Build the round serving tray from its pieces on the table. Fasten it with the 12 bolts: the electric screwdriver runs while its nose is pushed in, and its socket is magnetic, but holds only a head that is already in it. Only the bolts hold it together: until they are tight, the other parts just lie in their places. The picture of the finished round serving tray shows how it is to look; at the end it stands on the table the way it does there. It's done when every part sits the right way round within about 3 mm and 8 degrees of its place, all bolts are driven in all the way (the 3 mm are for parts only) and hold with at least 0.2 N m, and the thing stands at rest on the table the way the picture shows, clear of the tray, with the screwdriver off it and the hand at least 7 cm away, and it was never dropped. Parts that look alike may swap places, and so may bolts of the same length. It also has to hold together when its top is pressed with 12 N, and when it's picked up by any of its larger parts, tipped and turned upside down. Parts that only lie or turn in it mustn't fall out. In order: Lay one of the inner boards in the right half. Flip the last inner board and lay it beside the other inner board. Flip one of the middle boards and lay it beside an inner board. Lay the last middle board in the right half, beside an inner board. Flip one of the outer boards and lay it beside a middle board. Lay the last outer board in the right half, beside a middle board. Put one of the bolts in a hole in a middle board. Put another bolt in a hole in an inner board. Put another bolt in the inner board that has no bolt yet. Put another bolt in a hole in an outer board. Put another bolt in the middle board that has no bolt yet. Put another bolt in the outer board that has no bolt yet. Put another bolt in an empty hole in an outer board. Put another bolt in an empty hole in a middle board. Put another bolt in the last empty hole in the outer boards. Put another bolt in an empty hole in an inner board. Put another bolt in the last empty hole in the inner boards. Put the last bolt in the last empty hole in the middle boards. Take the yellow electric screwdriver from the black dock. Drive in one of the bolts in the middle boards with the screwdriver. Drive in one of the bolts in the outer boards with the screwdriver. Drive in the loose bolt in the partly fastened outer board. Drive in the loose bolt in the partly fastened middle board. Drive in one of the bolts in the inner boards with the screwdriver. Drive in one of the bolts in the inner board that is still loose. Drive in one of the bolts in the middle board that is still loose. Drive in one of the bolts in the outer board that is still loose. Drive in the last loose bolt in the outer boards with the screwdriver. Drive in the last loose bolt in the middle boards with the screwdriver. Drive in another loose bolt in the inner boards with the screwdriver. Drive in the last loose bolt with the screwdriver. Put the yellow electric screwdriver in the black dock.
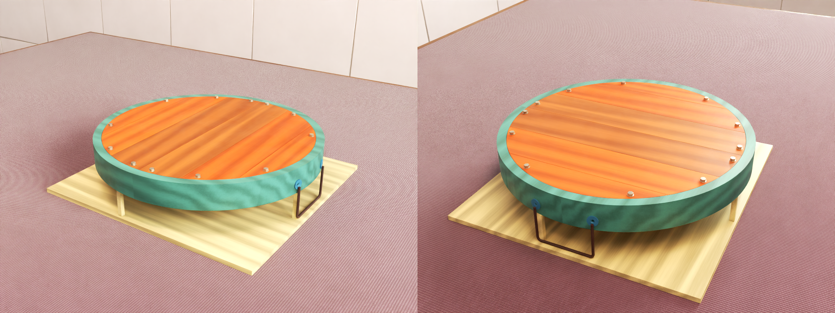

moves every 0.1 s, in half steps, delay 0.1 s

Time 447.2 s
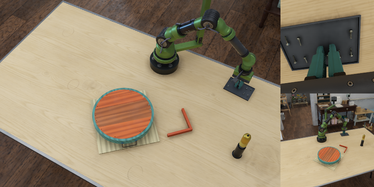C555 R637863511500600500415500552011e581753525

hold
hold
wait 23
R500498500
R500486500
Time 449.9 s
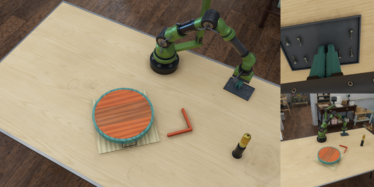C555 R637863511500600500415500552006e581753525

R495476497
R481476488497502503500
R462482476494502508500
R439486459489502513500
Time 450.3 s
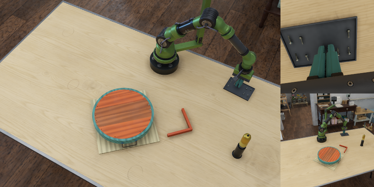C555 R635859510499600499415500552006e579751526

R422488446485504514500
R410486441483504516500
R406482440481504517500
R403480445479504517500
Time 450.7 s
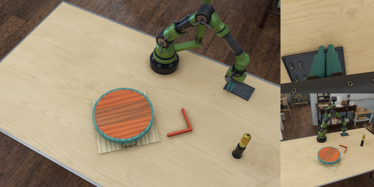C555 R620856499490599489416497555006e573746527

R401480447479504517500
R403482447478506520500
R405482444478506520500
R409482443476504520500
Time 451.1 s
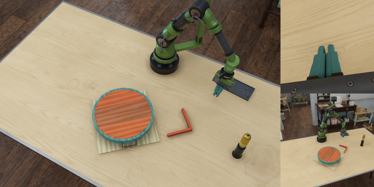C555 R599852487477594475419496558006e567742531

R410480441476504520500
R410480441476504520500
R410480439475504518500e499498506
R408478439474504519500
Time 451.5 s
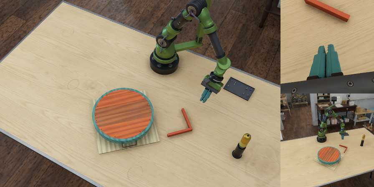C555 R580848475464584461421495561006e564740532

R406474440476504520500
R404474442476506520500
R405474444475504518500
R404476450475504518500
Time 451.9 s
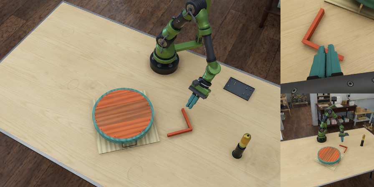C555 R560843462452571448424496565006e564740532

R403476455475504518500
R405480461475502516500
R409482464477502516500
R425484470480502513500
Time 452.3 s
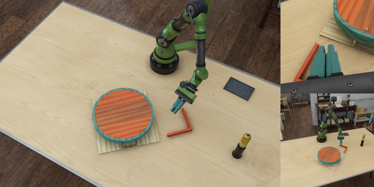C555 R539838452442554438426498567006e565741529

R444486478486502509500
R466492487
R482496494497500503500
R493498497
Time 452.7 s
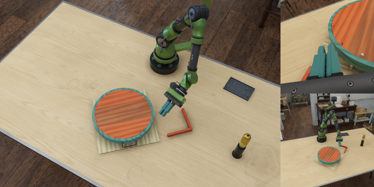C555 R527835447438543434427500568006e566743525

R496500499
R496500501
hold
hold
